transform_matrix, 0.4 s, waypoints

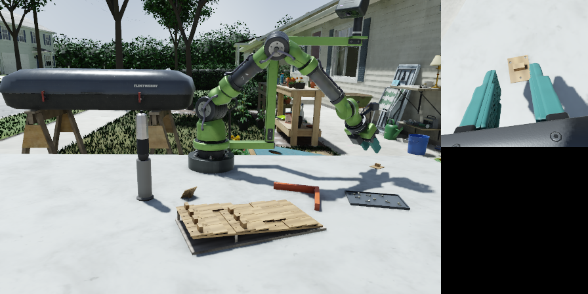R 20 581 82, -37 64 -68, 86 50 0, 34. Camera 1157 4 359, -97 2 -24, 2 100 1
matrix: -0.340 0.864 -0.371 0.020 0.585 0.503 0.636 0.581 0.736 -0.001 -0.677 0.082; gripper: 0.034

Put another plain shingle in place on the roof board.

matrix: -0.331 0.860 -0.388 -0.002 0.552 0.510 0.660 0.620 0.766 0.004 -0.643 0.053
